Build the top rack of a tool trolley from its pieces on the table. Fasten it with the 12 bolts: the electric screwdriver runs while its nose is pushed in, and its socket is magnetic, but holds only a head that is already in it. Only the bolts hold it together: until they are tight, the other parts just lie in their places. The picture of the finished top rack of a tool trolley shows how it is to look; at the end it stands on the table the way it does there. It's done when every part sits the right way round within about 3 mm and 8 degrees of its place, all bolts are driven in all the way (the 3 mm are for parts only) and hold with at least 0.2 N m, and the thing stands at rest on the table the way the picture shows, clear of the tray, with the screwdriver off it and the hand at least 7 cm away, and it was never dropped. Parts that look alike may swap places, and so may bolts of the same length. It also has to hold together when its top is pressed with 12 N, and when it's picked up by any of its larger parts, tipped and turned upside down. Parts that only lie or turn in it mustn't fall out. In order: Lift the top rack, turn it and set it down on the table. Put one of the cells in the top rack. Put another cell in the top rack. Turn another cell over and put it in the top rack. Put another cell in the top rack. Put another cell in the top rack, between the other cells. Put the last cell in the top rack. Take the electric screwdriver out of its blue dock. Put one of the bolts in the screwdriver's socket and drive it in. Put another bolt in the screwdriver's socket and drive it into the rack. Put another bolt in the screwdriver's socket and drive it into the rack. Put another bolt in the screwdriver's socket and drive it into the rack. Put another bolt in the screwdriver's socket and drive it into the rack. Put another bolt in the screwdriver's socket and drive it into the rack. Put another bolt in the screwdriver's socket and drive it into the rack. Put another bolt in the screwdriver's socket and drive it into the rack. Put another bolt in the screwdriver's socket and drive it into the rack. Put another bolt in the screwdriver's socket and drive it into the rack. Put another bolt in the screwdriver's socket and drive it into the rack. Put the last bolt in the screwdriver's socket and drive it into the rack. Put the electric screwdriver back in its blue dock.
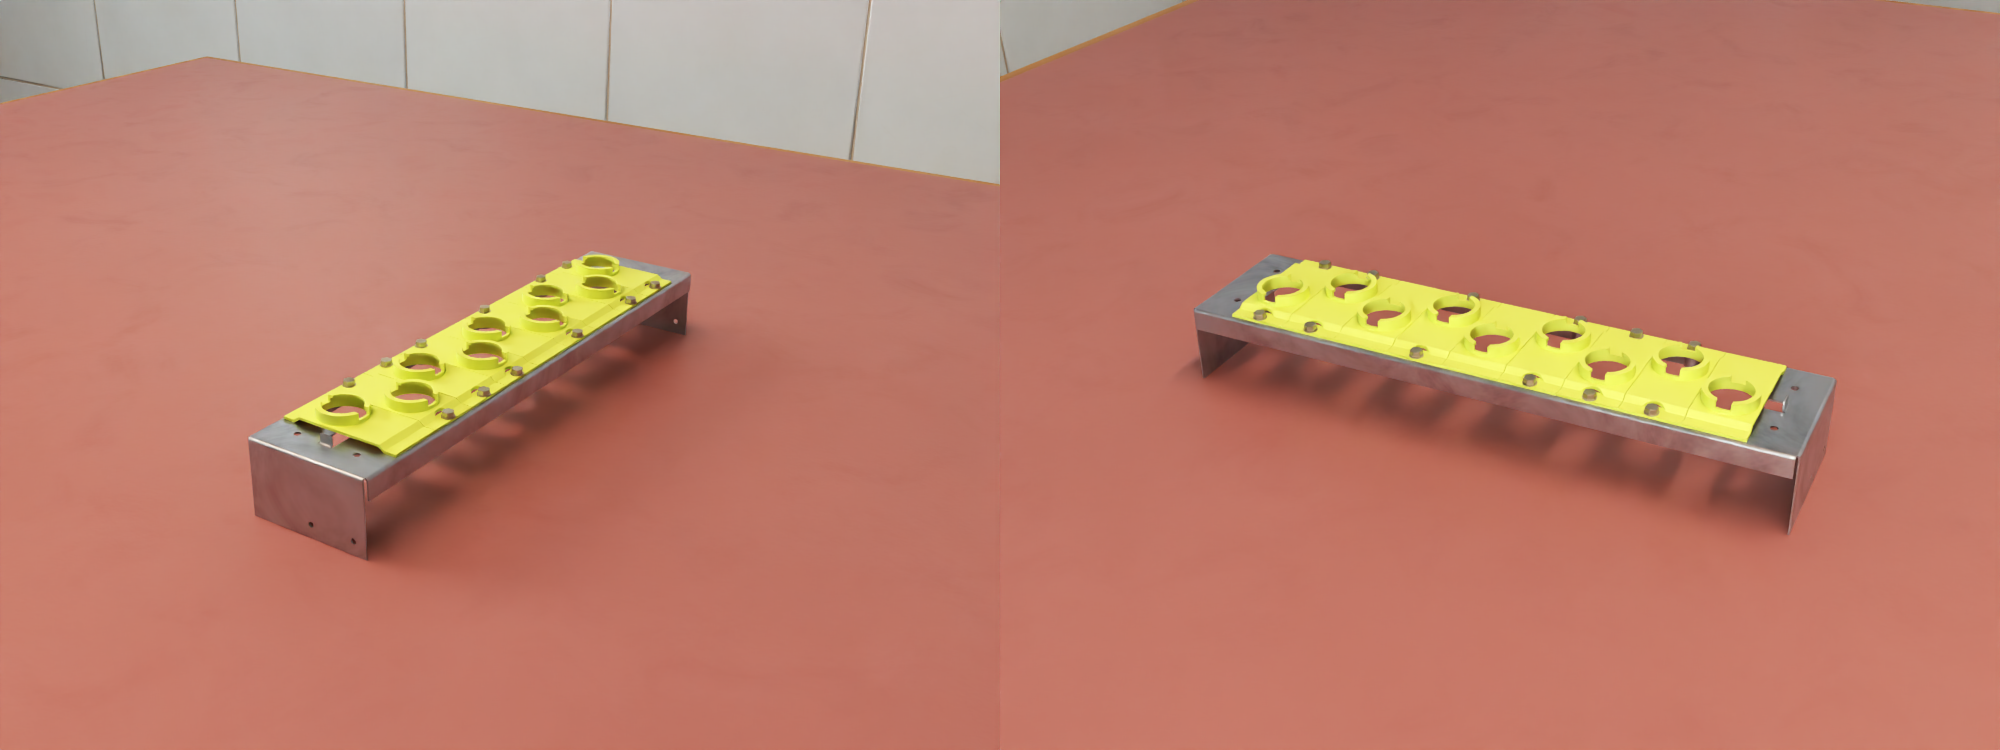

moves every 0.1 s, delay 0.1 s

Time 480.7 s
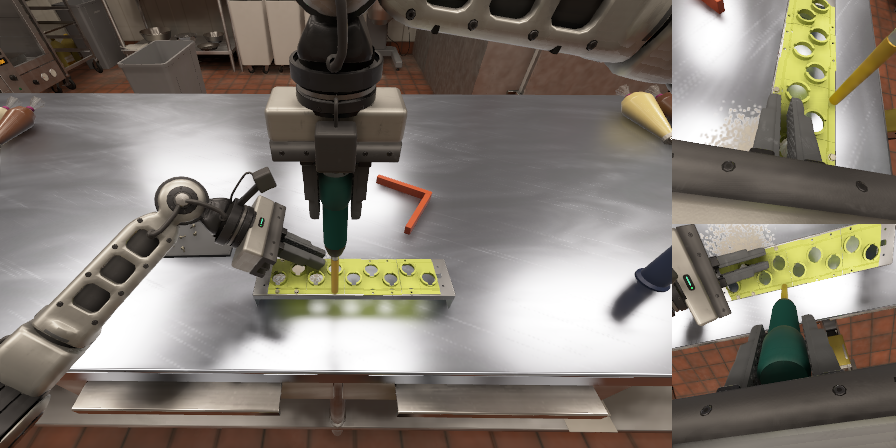C546 R498556312499600502600501499034e569512302 L493594325582557499499500400008e409585269 E500545

R500504500
hold
R500504501 L500503500
hold
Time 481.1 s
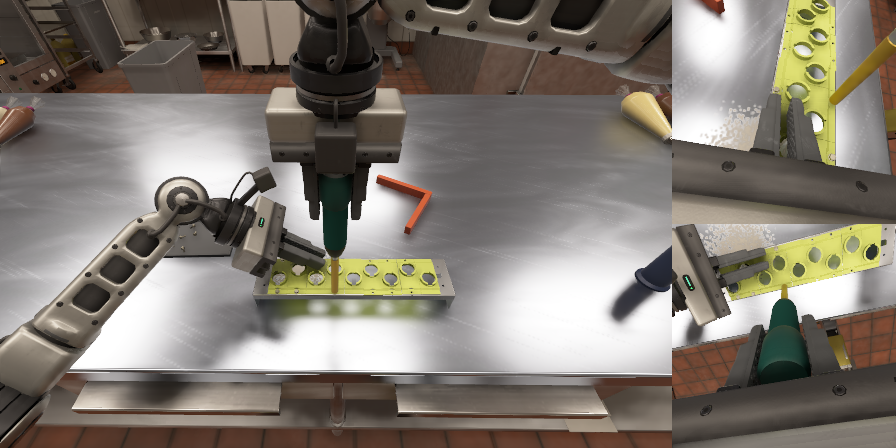C546 R498556312499600502600501499034e569512302 L493594325583557499499500400008e409585269 E500545

R500505500
hold
hold
hold
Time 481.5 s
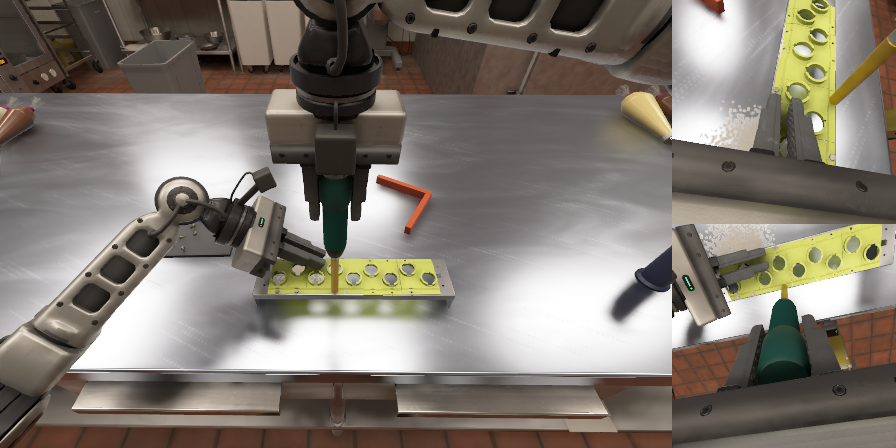C546 R498556312499600503600501499034e569512302 L493594325582557499499500400008e409585269 E500545

hold
hold
hold
R499505501
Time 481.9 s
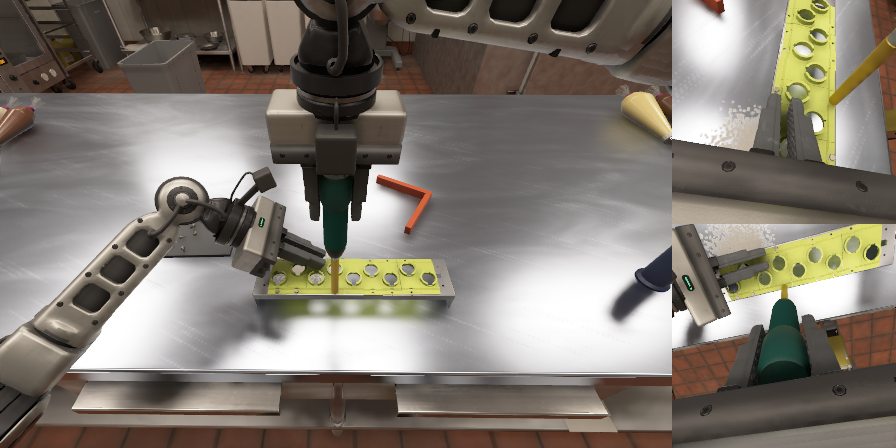C546 R498556312499600503600501499034e569512302 L493594325582557499499500400008e409585269 E500545

hold
hold
R500504500
hold
